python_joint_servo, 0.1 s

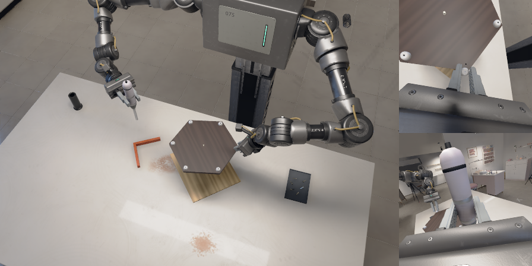R joints 48 80 -80 113 17 31 -112, 492 -312 402, 49 87 0, 87 -49 1, 34. L joints 65 37 -78 112 -67 -2 -126, 418 102 219, -13 -51 -85, -97 26 0, 17. Torso joints 864. Base. Camera 1138 277 1402, -50 -24 -83, -40 92 -3
right.servo_j([0.836, 1.405, -1.405, 1.966, 0.289, 0.549, -1.946])
right.gripper.move(0.034)
left.servo_j([1.126, 0.643, -1.370, 1.963, -1.165, -0.040, -2.198])
left.gripper.move(0.017)
torso.move(0.864)
base.move(0.000, 0.000, 0.000)

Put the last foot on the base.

right.servo_j([0.836, 1.406, -1.405, 1.967, 0.290, 0.548, -1.946])
right.gripper.move(0.000)
left.servo_j([1.125, 0.630, -1.371, 1.965, -1.165, -0.050, -2.187])
left.gripper.move(0.013)
